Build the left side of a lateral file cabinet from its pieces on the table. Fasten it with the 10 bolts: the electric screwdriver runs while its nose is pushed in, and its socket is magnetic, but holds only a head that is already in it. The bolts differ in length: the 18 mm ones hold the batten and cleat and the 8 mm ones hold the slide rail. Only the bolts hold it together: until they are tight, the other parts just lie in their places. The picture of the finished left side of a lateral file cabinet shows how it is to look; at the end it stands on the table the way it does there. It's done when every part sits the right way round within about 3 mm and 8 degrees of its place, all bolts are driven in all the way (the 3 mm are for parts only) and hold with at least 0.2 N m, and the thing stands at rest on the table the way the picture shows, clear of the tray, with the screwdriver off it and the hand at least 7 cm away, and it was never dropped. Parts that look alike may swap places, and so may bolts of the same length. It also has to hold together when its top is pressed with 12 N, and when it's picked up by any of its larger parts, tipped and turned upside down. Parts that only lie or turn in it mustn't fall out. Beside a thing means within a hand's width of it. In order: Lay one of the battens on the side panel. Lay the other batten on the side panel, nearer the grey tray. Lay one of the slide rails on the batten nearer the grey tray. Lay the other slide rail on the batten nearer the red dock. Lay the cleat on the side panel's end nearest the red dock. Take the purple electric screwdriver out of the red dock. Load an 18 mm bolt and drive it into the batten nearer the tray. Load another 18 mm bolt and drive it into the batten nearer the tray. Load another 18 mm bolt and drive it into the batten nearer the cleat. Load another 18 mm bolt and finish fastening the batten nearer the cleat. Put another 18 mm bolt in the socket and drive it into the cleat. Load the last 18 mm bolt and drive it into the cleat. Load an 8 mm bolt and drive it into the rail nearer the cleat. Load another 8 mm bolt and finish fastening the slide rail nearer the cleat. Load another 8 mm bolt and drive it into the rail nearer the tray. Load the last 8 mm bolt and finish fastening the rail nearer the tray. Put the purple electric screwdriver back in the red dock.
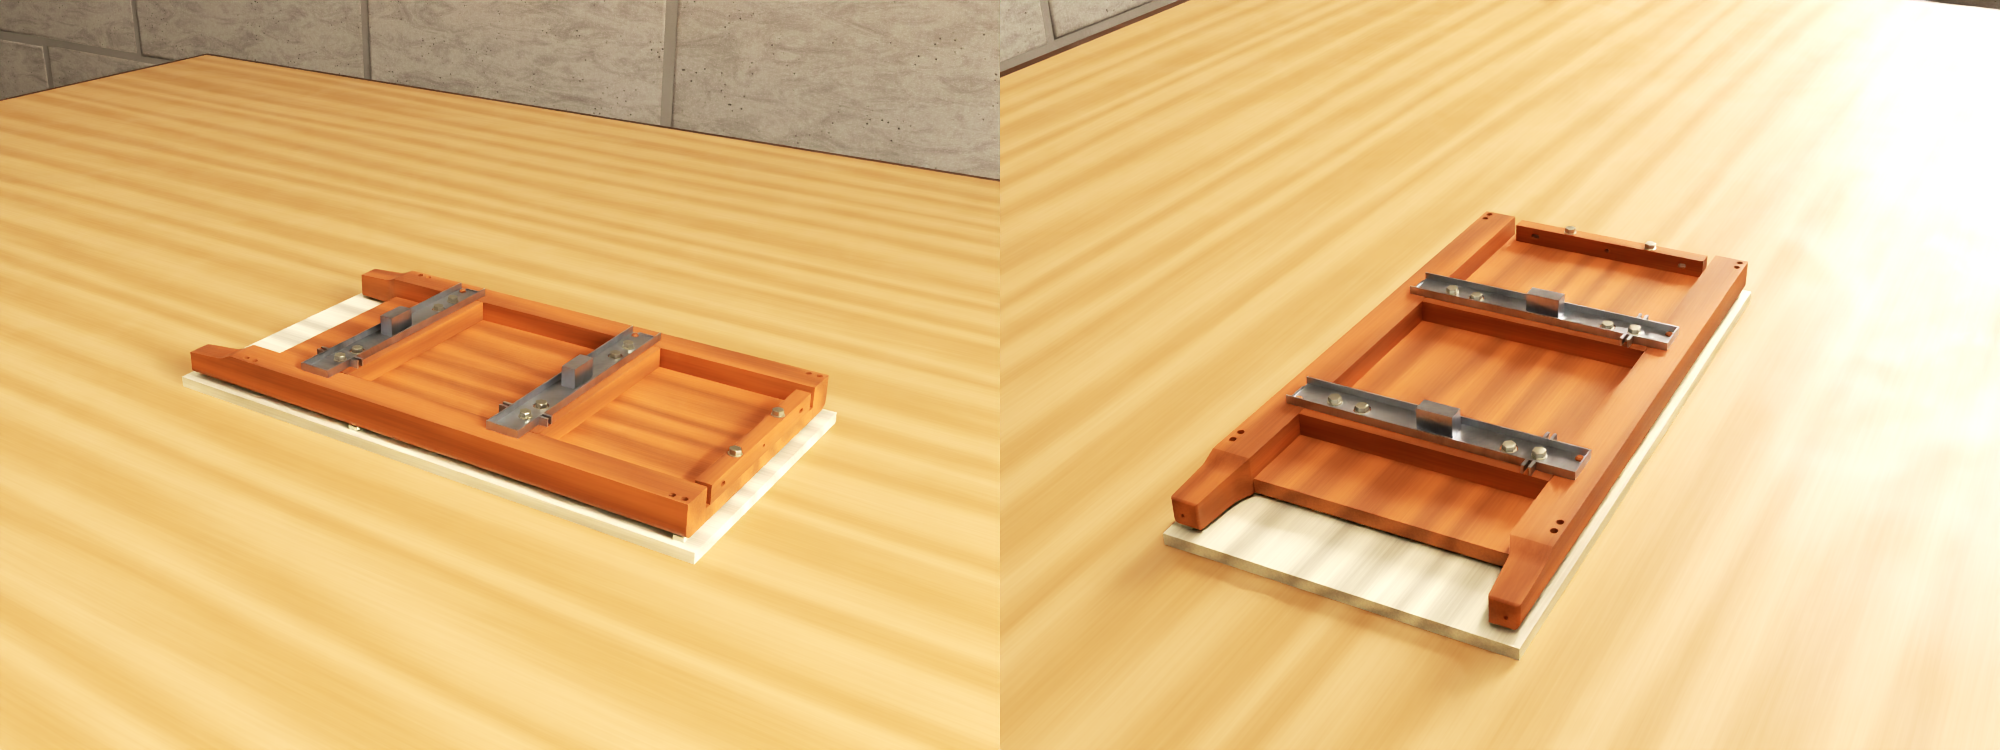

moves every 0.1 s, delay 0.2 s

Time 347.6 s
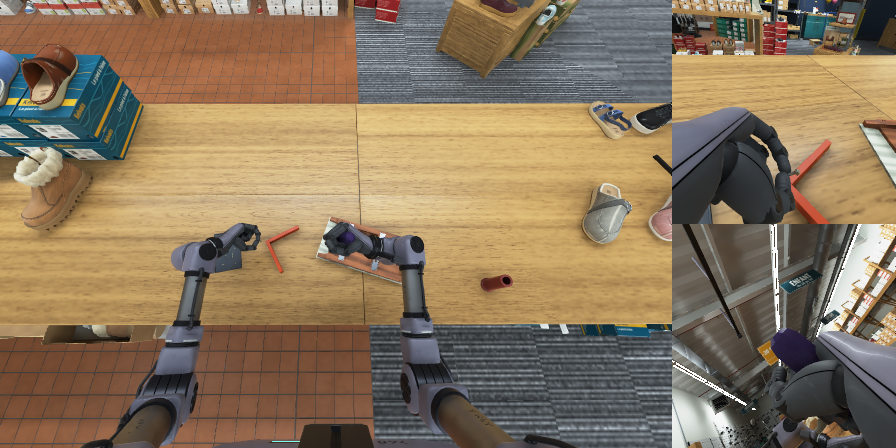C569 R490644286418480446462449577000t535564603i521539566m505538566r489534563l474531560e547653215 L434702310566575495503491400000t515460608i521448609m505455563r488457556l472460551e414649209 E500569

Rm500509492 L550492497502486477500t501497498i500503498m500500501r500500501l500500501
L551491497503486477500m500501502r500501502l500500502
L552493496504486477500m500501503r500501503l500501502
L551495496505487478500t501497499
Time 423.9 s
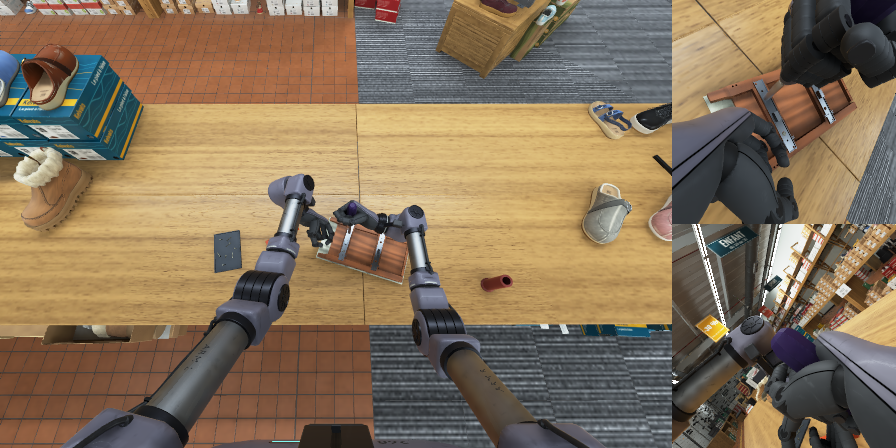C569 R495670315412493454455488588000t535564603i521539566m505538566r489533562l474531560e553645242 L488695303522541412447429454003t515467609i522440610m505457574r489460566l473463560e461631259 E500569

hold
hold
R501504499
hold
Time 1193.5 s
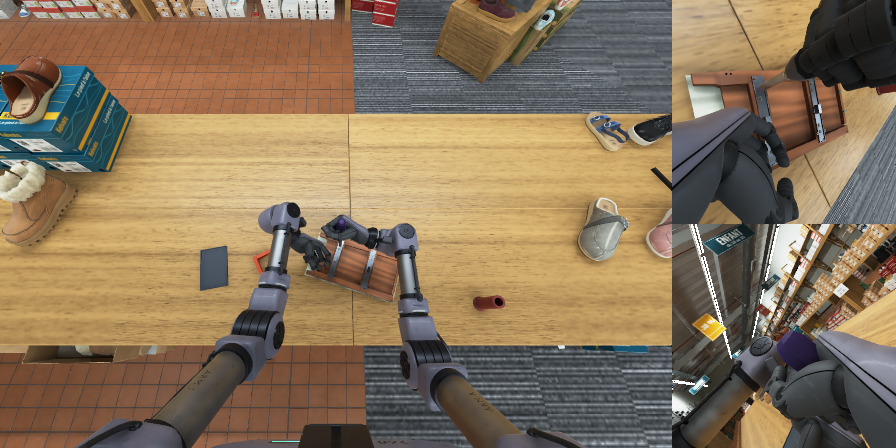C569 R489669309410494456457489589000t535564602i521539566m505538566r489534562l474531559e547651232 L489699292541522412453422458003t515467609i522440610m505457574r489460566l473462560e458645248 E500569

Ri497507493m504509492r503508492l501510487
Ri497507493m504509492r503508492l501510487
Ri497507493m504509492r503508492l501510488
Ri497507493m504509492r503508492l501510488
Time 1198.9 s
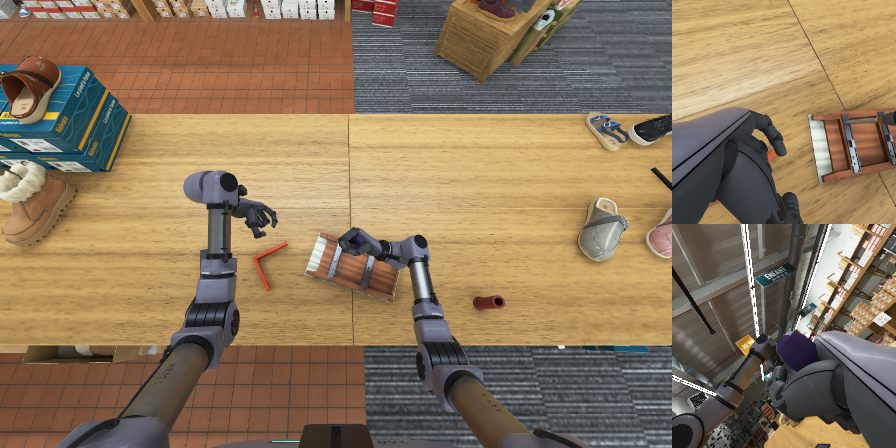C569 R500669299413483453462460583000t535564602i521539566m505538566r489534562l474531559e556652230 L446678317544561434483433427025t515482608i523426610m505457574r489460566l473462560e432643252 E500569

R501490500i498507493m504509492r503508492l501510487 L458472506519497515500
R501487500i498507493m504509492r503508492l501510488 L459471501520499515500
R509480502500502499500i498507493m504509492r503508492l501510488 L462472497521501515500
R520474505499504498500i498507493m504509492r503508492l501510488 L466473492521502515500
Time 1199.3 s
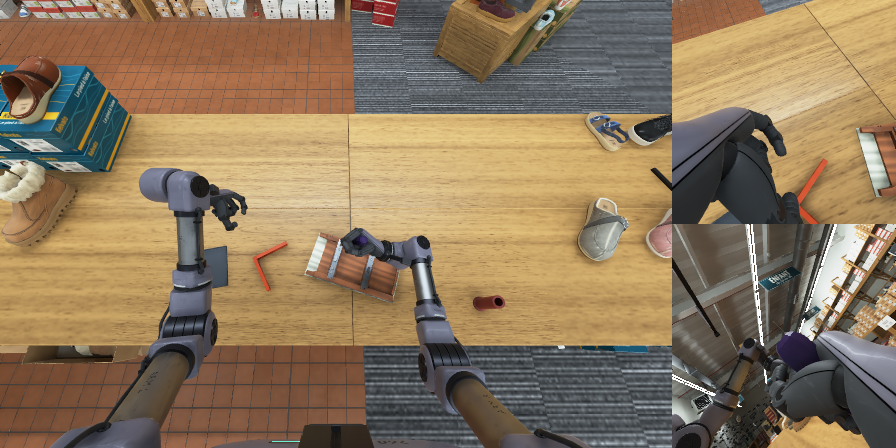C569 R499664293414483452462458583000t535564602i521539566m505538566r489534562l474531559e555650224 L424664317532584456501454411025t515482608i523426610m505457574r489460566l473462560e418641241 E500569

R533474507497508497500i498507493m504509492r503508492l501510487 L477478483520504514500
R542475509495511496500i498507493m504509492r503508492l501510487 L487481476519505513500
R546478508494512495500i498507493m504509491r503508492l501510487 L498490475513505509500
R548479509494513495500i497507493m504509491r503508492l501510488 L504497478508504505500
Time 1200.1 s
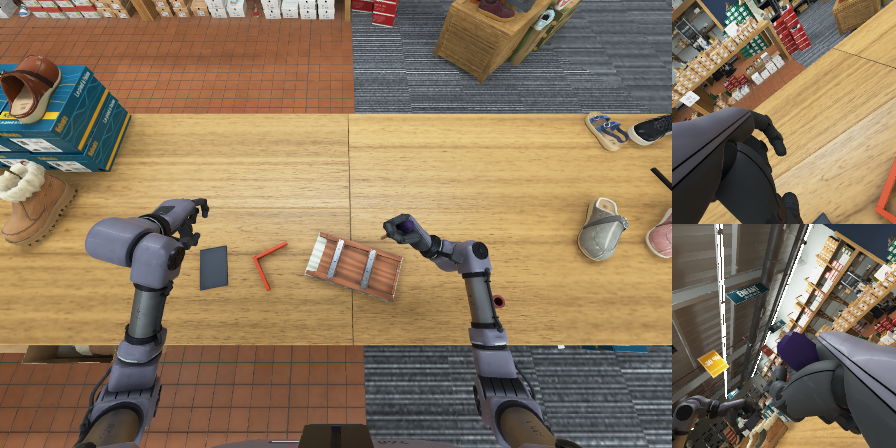C569 R527645300403488477481471594000t535564602i521539566m505538566r489534562l474531559e583646209 L409649306500600499500499400025t515482608i523426610m505457574r489460566l473462560e397640211 E500569

R550490511492514497500i497507493m504509492r503508492l501510488
R546492511492513497500i497507493m504509492r503508492l501510488
R536496509495510498500i497507493m504509492r503508492l501510488
R525499506497506499500i497507493m504509492r503508492l501510488
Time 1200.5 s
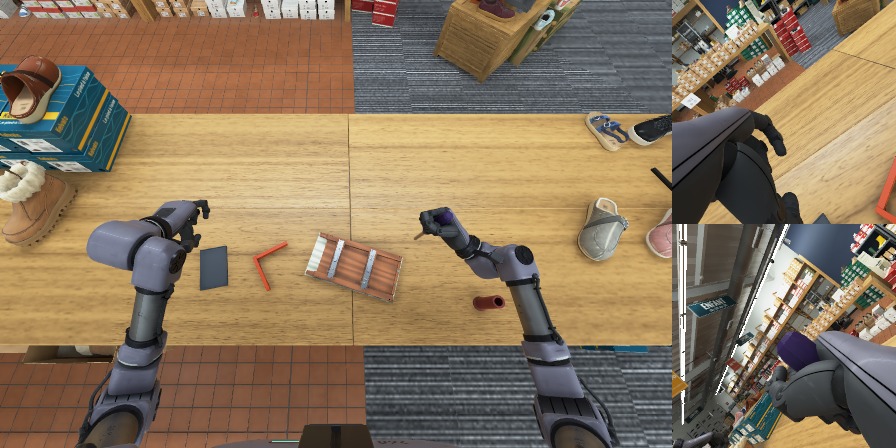C569 R551643310400492498500483599000t535564602i521539566m505538566r489534562l474531559e607636208 L412652311500600500499500400025t515482608i523426610m505457574r489460566l473462560e399643216 E500569

R513501503498503500500i497507493m504509492r503508492l501510488
R505502502i497507493m504509492r503508492l501510488
Ri497507493m504509492r503508492l501510488
Ri497507493m504509492r503508492l501510488
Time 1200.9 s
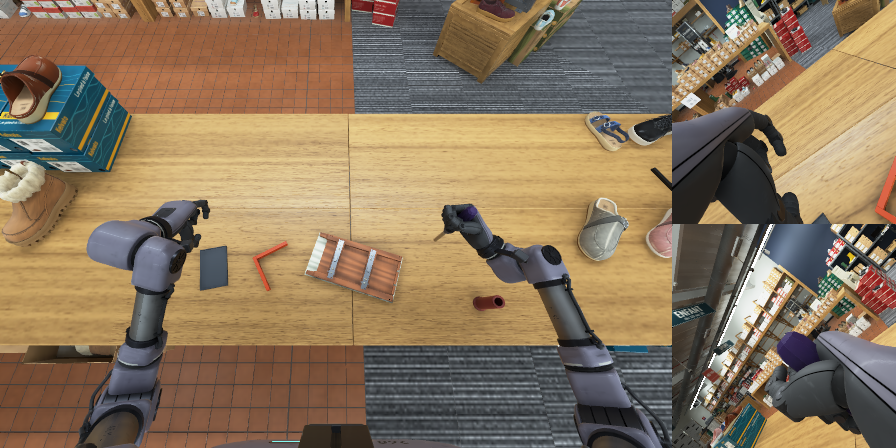C569 R563642313401494509509489599000t535564602i521539566m505538566r489534562l474531559e616628207 L412652311500600500499500400025t515482608i523426610m505457574r489460566l473462560e400643216 E500569

Ri497507493m504509492r503508492l501510488
Ri497507493m504509492r503508492l501510488
Ri497507493m504509492r503508492l501510488
Ri497507493m504509492r503508492l501510488
Ri497507493m504509491r503508492l501510488
Ri497507493m504509491r503508492l501510488
Ri497507493m504509492r503508492l501510488
Ri497507493m504509492r503508492l501510488
Ri497507493m504509492r503508492l501510488
Ri497507493m504509492r503508492l501510488
Ri497507493m504509492r503508492l501510488
Ri497507493m504509492r503508492l501510488
Ri497507493m504509492r503508492l501510488
Ri497507493m504509492r503508492l501510488
Ri497507493m504509492r503508492l501510488
Ri497507493m504509492r503508492l501510488 B496496500
Ri497507493m504509491r503508492l501510488 B488489500
Ri497507493m504509491r503508492l501510488 B478480500
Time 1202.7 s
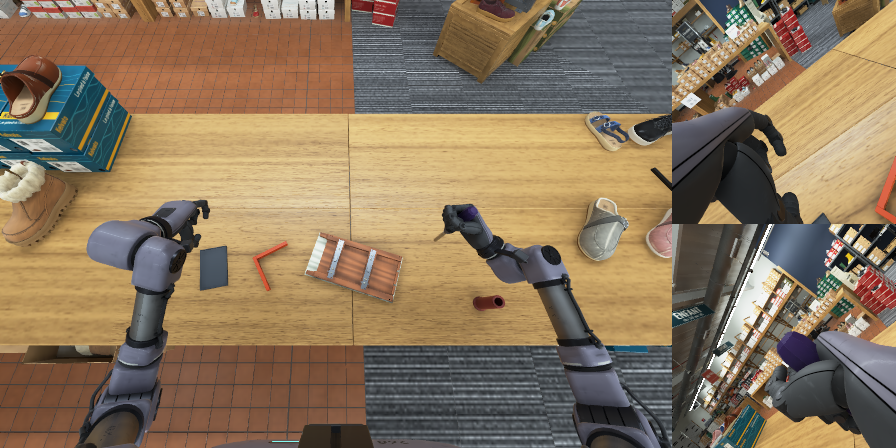C569 R563642314401493509510489599000t535564602i521539566m505538566r489534562l474531559e616629208 L412652311500600500499500400025t515482608i523426610m505457574r489460566l473462560e400643216 E500569

Ri497507493m504509492r503508492l501510488 B469471500
Ri497507493m504509492r503508492l501510488 B463465501
Ri497507493m504509492r503508492l501510488 B457460501
Ri497507493m504509492r503508492l501510488 B455457500
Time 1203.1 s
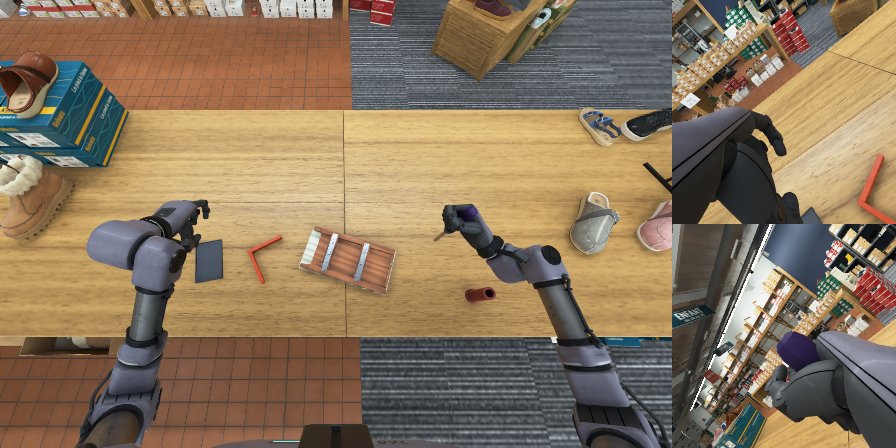C569 R564641310401493508508489599000t535564602i521539566m505538566r489534562l474531559e619627204 L413651305500600500500500400025t515482608i523426610m505457574r489460566l473462560e402641210 E500569

Ri497507493m504509492r503508492l501510488 B454457500
Ri497507493m504509492r503508492l501510488 B456459501
Ri497507493m504509492r503508491l501510488 B458461501
Ri497507493m504509492r503508491l501510488 B463465500
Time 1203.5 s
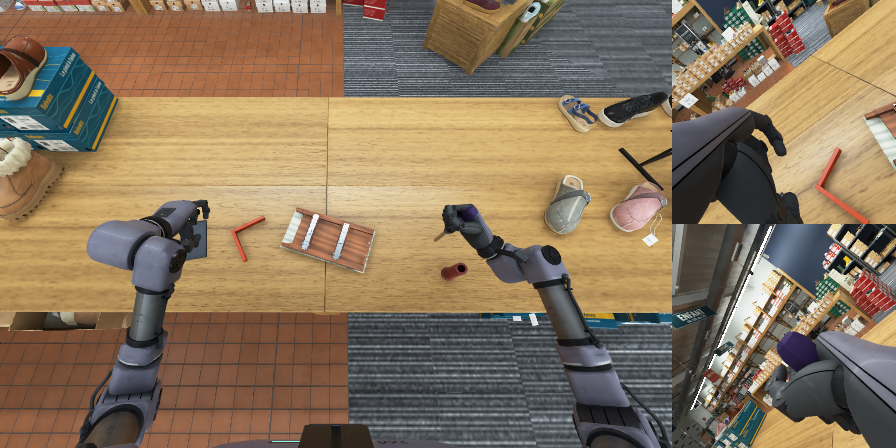C569 R567641308401494508509489599000t535564602i521539566m505538566r489534562l474531559e620627202 L415651305500600500499500400025t515482608i523426610m505457574r489460566l473462560e404641210 E500569

Ri497507493m504509492r503508492l501510488 B470472500
Ri497507493m504509492r503508492l501510488 B478479500
R499499500500500499500i497507493m504509492r503508492l501510488 B488489500
Ri497507493m504509492r503508492l501510488
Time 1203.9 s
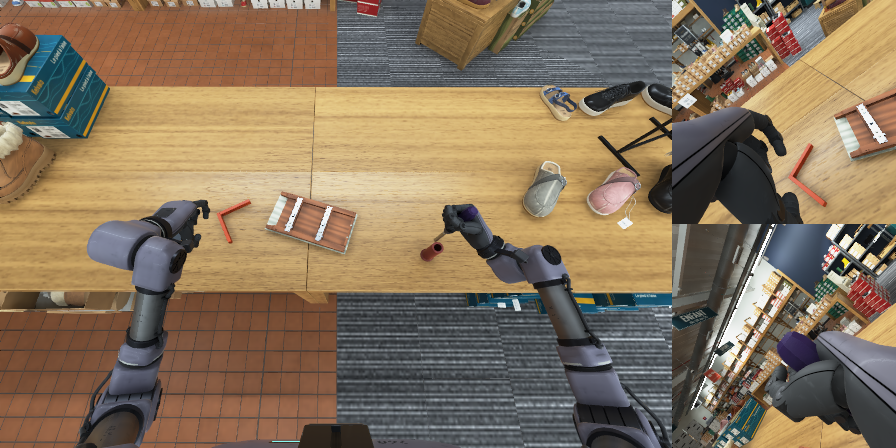C570 R564641305401494510510489599000t535564602i521539566m505538566r489534562l474531559e615627198 L412651303500600500498500400025t515482608i523426610m505457574r489460566l473462560e400641208 E500569

Ri497507493m504509492r503508492l501510488
Ri497507493m504509491r503508492l501510488
Ri497507493m504509491r503508492l501510488
R501500500i497507493m504509492r503508492l501510488
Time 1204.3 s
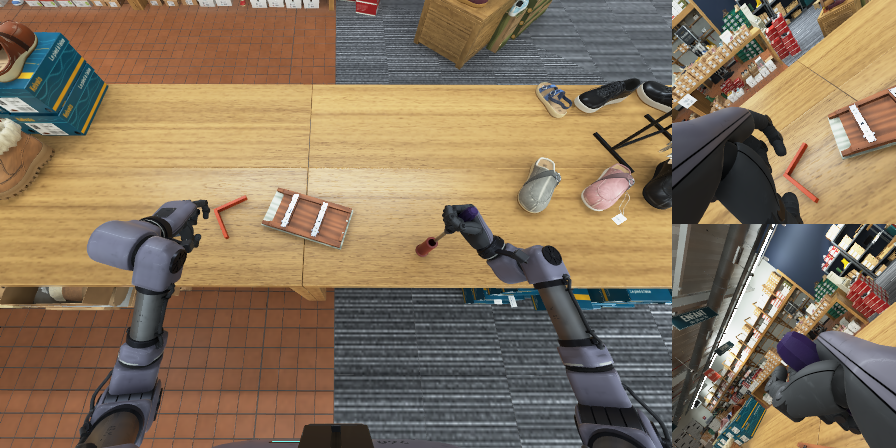C568 R564640312401494508509489599000t535564602i521539566m505538566r489534562l474531559e618626206 L413650308500600500500500400025t515482608i523426610m505457574r489460566l473462560e402640212 E500569

Ri497507493m504509492r503508492l501510488
Ri497507493m504509492r503508492l501510488
Ri497507493m504509492r503508492l501510488
Ri497507493m504509492r503508492l501510488
Ri497507493m504509492r503509492l501510488
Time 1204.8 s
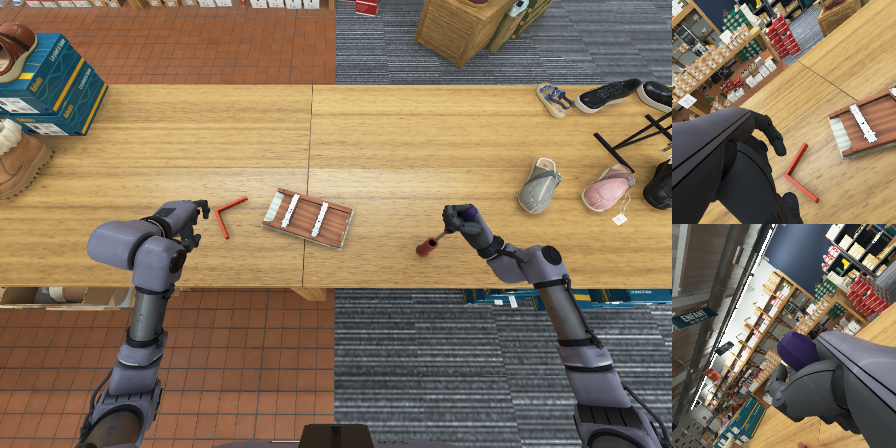C568 R560637314401494508509489599000t535564602i521539566m505538566r489534562l474531559e614623208 L409647310500600500500500400025t515482608i523426610m505457574r489460566l473462560e398637215 E500569

Ri497507493m504509492r503509492l501510488
Ri497507493m504509492r503508492l501510488
Ri497507493m504509492r503508492l501510488
Ri497507493m504509492r503508492l501510488
Ri497507493m504509492r503508492l501510488
Ri497507493m504509492r503508492l501510488
Ri497507493m504509492r503508492l501510488
Ri497507493m504509491r503508492l501510488
Ri497507493m504509491r503508492l501510488
Ri497507493m504509492r503508492l501510488
Ri497507493m504509492r503508492l501510488
Ri497507493m504509492r503508492l501510488
Ri497507493m504509492r503508492l501510488
Ri497507493m504509492r503508492l501510488
Ri497507493m504509492r503508492l501510488
Ri497507493m504509492r503508492l501510488
Ri497507493m504509492r503508492l501510488
Ri497507493m504509492r503508492l501510488
Ri497507493m504509491r503508492l501510488
Ri497507493m504509491r503508492l501510488
Ri497507493m504509491r503508492l501510488
Ri497507493m504509492r503508492l501510488
Ri497507493m504509492r503508492l501510488
Ri497507493m504509492r503508492l501510488
Ri497507493m504509492r503508492l501510488
Ri497507493m504509492r503508492l501510488
Ri497507493m504509492r503508492l501510488
Ri497507493m504509492r503508492l501510488
Ri497507493m504509492r503508492l501510488
Ri497507493m504509492r503508492l501510488
Ri497507493m504509492r503508492l501510488
Ri497507493m504509492r503508492l501510488
Ri497507493m504509492r503508492l501510488
Ri497507493m504509491r503508492l501510488
Ri497507493m504509491r503508492l501510488
Ri497507493m504509492r503508492l501510488
Ri497507493m504509492r503508492l501510488
Ri497507493m504509492r503508492l501510488
Ri497507493m504509492r503508492l501510488
Ri497507493m504509492r503508492l501510488
Ri497507493m504509492r503508491l501510488
Ri497507492m504509492r503508491l501510488
Ri497507492m504509492r503508492l501510488
Ri497507493m504509492r503508492l501510488
Ri497507493m504509492r503508492l501510488
Ri497507493m504509492r503508492l501510488
Ri497507493m504509492r503508492l501510488
Ri497507493m504509492r503508492l501510488
Ri497507493m504509492r503508492l501510488
Ri497507493m504509491r503508492l501510488
Ri497507493m504509491r503508492l501510488
Ri497507493m504509492r503508492l501510488
Ri497507493m504509492r503508492l501510488
Ri497507493m504509492r503508492l501510488
Ri497507493m504509492r503508492l501510488
Ri497507493m504509492r503508492l501510488
Ri497507493m504509492r503508492l501510488
Ri497507493m504509492r503508492l501510488
Ri497507493m504509492r503509492l501510488
Ri497507493m504509492r503509492l501510488
Ri497507493m504509492r503508492l501510488
Ri497507493m504509492r503508492l501510488
Ri497507493m504509492r503508492l501510488
Ri497507493m504509492r503508492l501510488
Ri497507493m504509492r503508492l501510488
Ri497507493m504509492r503508492l501510488
Ri497507493m504509492r503508492l501510488
Ri497507493m504509492r503508492l501510488
Ri497507493m504509492r503508492l501510488
Ri497507493m504509492r503508492l501510488
Ri497507493m504509492r503508492l501510488
Ri497507493m504509492r503508492l501510488
Ri497507493m504509492r503508492l501510488
Ri497507493m504509492r503508492l501510488
Ri497507493m504509492r503508492l501510488
Ri497507493m504509492r503508492l501510488
Ri497507493m504509492r503508492l501510488
Ri497507493m504509491r503508492l501510488
Ri497507493m504509491r503508492l501510488
Ri497507493m504509492r503508492l501510488
Ri497507493m504509492r503508492l501510488
Ri497507493m504509492r503508492l501510488
Ri497507493m504509492r503508492l501510488
Ri497507493m504509492r503508492l501510488
Ri497507493m504509492r503508492l501510488
Ri497507493m504509492r503508492l501510488
Ri497507493m504509492r503508492l501510488
Ri497507493m504509492r503508492l501510488
Ri497507493m504509492r503508492l501510488
Ri497507493m504509492r503508492l501510488
Ri497507493m504509492r503508492l501510488
Ri497507493m504509492r503508492l501510488
Ri497507493m504509492r503508492l501510488
Ri497507493m504509492r503508492l501510488
Ri497507493m504509492r503508492l501510488
Ri497507493m504509491r503508492l501510488
Ri497507493m504509491r503508492l501510488
Ri497507493m504509492r503508492l501510488
Ri497507493m504509492r503508492l501510488
Ri497507493m504509492r503508492l501510488
Ri497507493m504509492r503508492l501510488
Ri497507493m504509492r503508492l501510488
R500503500i497507493m504509492r503508492l501510488
R501513500i497507493m504509492r503508492l501510488
R501521501i497507493m504509492r503508492l501510488
R500525501i497507494m504509492r503508492l501510488
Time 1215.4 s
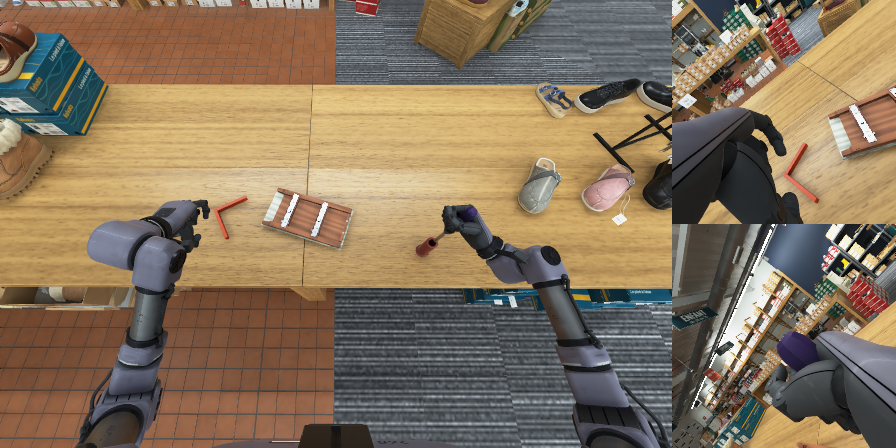C568 R561638314401494508509489599000t535564602i521539566m505538566r489534562l474531559e614623208 L409647310500600500500500400025t515482608i523426610m505457574r489460566l473462560e398637215 E500569

R500526501500501499500i497507494m504509492r503508492l501510488
R501527501i497507493m504509492r503508492l501510488
R501527501i497507493m504509492r503508492l501510488
R500529500i497507493m504509492r503508492l501510488
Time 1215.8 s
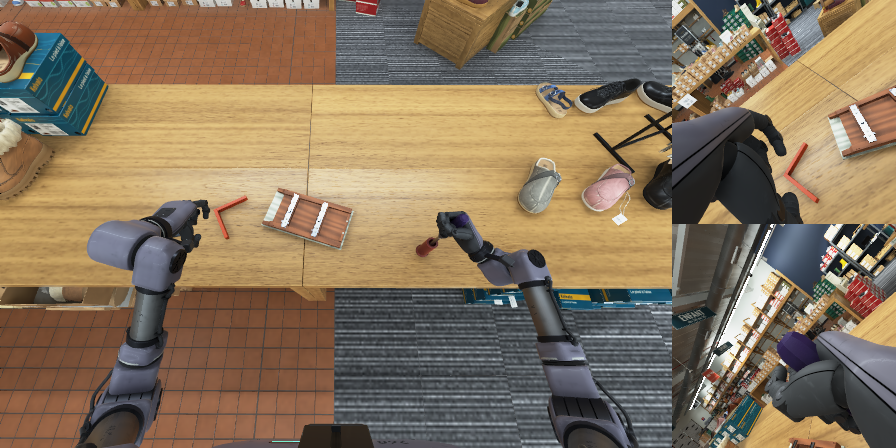C568 R561649314401494509510489599000t535564602i521539566m505538566r489534562l474531559e607629210 L409647310500600500500500400025t515482608i523426610m505457574r489460566l473462560e398637215 E500569

R499526500i497507493m504509492r503508492l501510488
R499523500i497507493m504509491r503508492l501510488
R500516500i497507493m504509491r503508492l501510488
R501509500i497507493m504509492r503508492l501510488
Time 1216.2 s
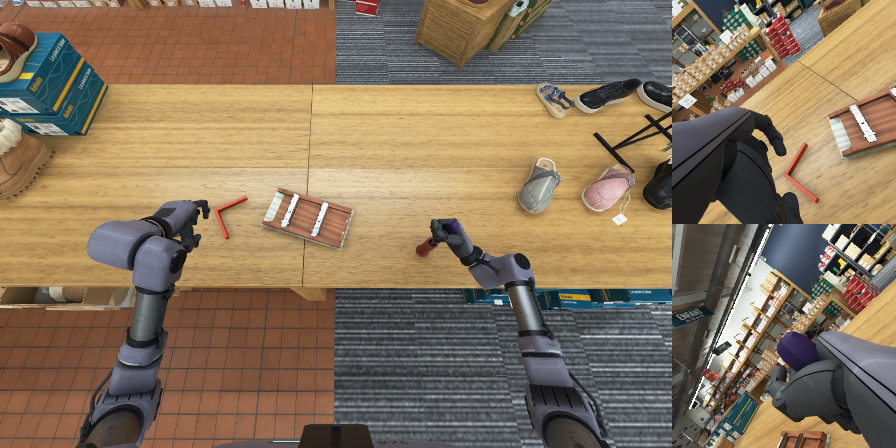C568 R561661314401494509510489599000t535564602i521539566m505538566r489534562l474531559e601634213 L409647310500600500500500400025t515482608i523426610m505457574r489460566l473462560e398637215 E500569

Ri497507493m504509492r503508492l501510488
Ri497507493m504509492r503508492l501510488
Ri497507493m504509492r503508492l501510488
Ri497507493m504509492r503508492l501510488
Ri497507493m504509492r503508492l501510488
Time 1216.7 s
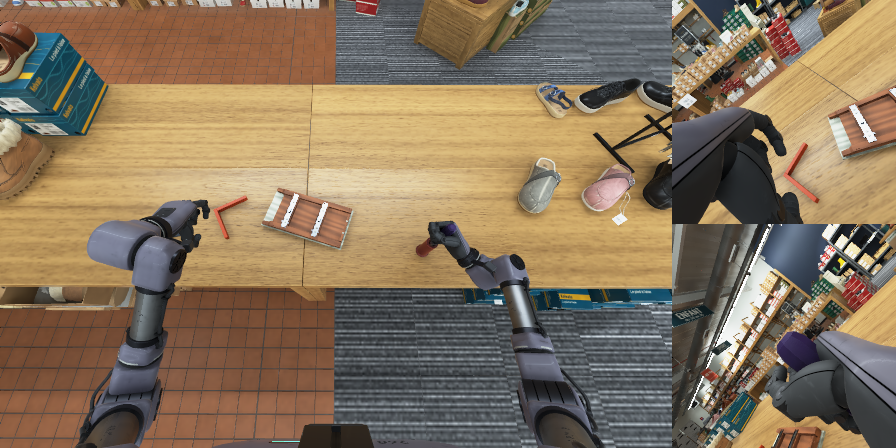C568 R561664314401494509510489599000t535564602i521539566m505538566r489534562l474531559e598635215 L409647310500600500500500400025t515482608i523426610m505457574r489460566l473462560e398637215 E500569

Ri497507493m504509492r503508492l501510488
Ri497507493m504509492r503508492l501510488
Ri497507493m504509492r503508492l501510488
R501502501i497507493m504509492r503508492l501510488
R501504501i497507493m504509491r503508492l501510488
R500505501i497507493m504509491r503508492l501510488
R500505501i497507493m504509492r503508492l501510488
R501505500i497507493m504509492r503508492l501510488
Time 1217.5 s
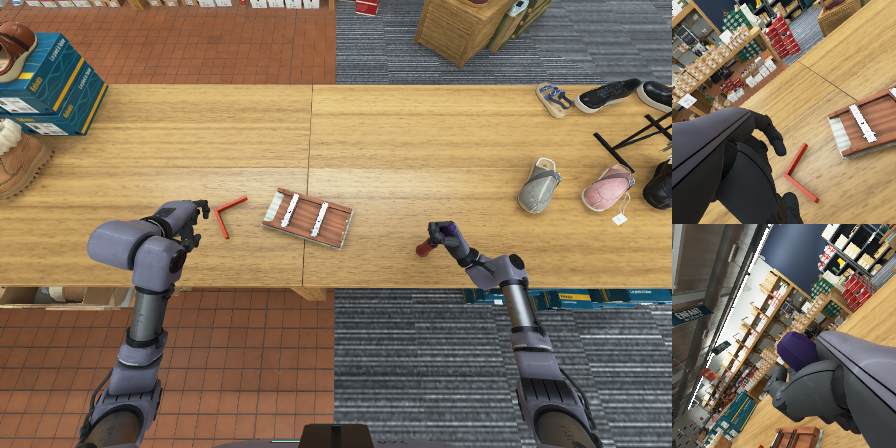C568 R561666315401494509510489599000t535564602i521539566m505538566r489534562l474531559e598636215 L409647310500600500500500400025t515482608i523426610m505457574r489460566l473462560e398637215 E500569

R501504500i497507493m504509492r503508492l501510488
R501504500i497507493m504509492r503508492l501510488
R501504500i497507493m504509492r503508492l501510488
R502504501i497507493m504509492r503508492l501510488
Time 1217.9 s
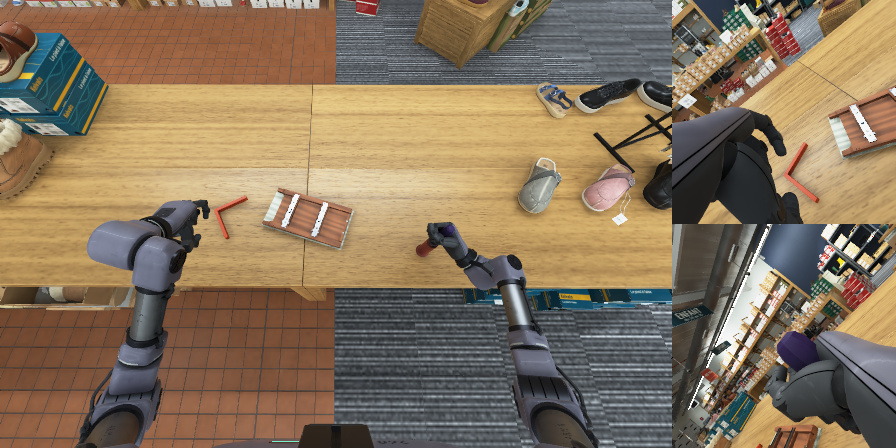C568 R561668315401494509510489599000t535564602i521539566m505538566r489534562l474531559e597636216 L409647310500600500500500400025t515482608i523426610m505457574r489460566l473462560e398637215 E500569

R502498501i497507493m504509492r503508491l501510488
Ri497507493m504509492r503508491l501510488
Ri497507493m504509492r503508492l501510488
Ri497507493m504509492r503508492l501510488
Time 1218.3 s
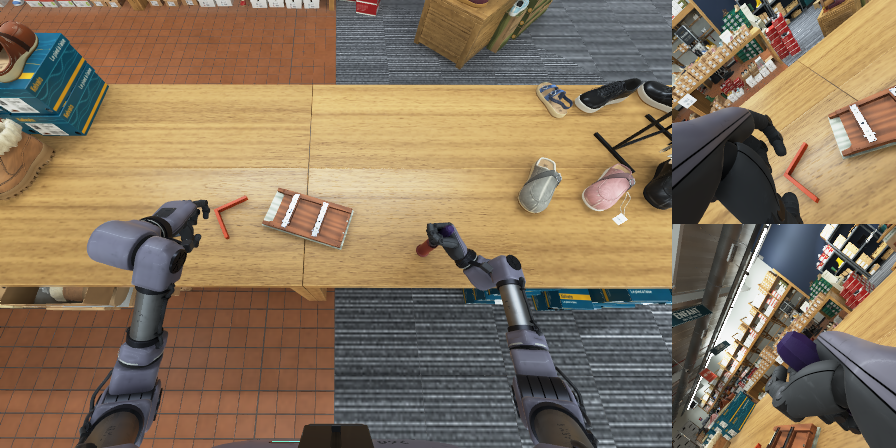C568 R561668315401494510510489599000t535564602i521539566m505538566r489534562l474531559e597636216 L409647310500600500500500400025t515482608i523426610m505457574r489460566l473462560e398637215 E500569

Ri497507493m504509492r503508492l501510488
Ri497507493m504509491r503508492l501510488
Ri497507493m504509491r503508492l501510488
Ri497507493m504509492r503508492l501510488
Ri497507493m504509492r503508492l501510488
Ri497507493m504509492r503508492l501510488
Ri497507493m504509492r503508492l501510488
Ri497507493m504509492r503508492l501510488
Ri497507493m504509492r503508492l501510488
Ri497507493m504509492r503508492l501510488
Ri497507493m504509492r503508492l501510488
Ri497507493m504509492r503508492l501510488
Ri497507493m504509492r503508492l501510488
Ri497507493m504509492r503508492l501510488
Ri497507493m504509492r503508492l501510488
Ri497507493m504509492r503508492l501510488
Ri497507493m504509492r503508492l501510488
Ri497507493m504509492r503508492l501510488
Ri497507493m504509492r503508492l501510488
Ri497507493m504509492r503509492l501510488
Ri497507493m504509492r503509492l501510488
Ri497507493m504509491r503508492l501510488
Ri497507493m504509491r503508492l501510488
Ri497507493m504509492r503508492l501510488
Ri497507493m504509492r503508492l501510488
Ri497507493m504509492r503508492l501510488
Ri497507493m504509492r503508492l501510488
Ri497507493m504509492r503508492l501510488
Ri497507493m504509492r503508492l501510488
R501500500500500500500i500501499m500501498r500501499l499504496
Rt499496504i499497509m500501501
Rt499481516i499501535m500501517r500499510l500502500
Rt491451524i501529556m500525548r500511539l500502519
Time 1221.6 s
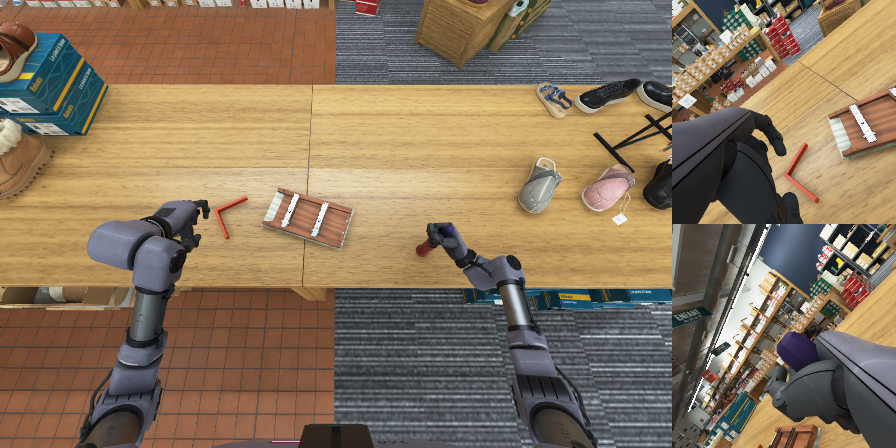C568 R561668315401493510511490599000t535564602i521539567m505538567r489533563l474532560e597636216 L409647310500600500500500400025t515482608i523426610m505457574r489460566l473462560e398637215 E500569

Rt485438516i505565549m500555554r497545557l496523543
Rt483449506i505561525m500564538r495569546l488560542
Rt488469497i503536502m500539512r495561519l487563523
Rt493486497i501510498m500517500l491541502
